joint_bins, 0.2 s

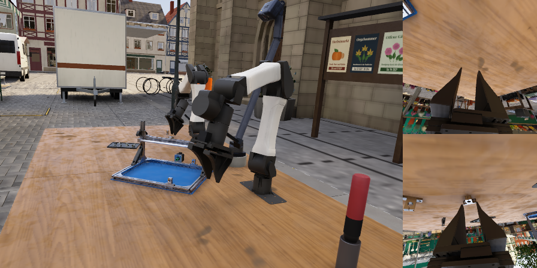R joints -90 3 123 65 58 -110, 116 -535 32, 53 17 -83, -30 96 0, 28. L joints -23 -11 116 55 90 -3, 301 403 115, 32 13 -94, -34 94 1, 34. Camera 655 1112 408, -39 -90 -21, -92 39 5

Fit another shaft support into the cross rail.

131 129 134 119 127 132 95 128 128 128 128 128 128 115
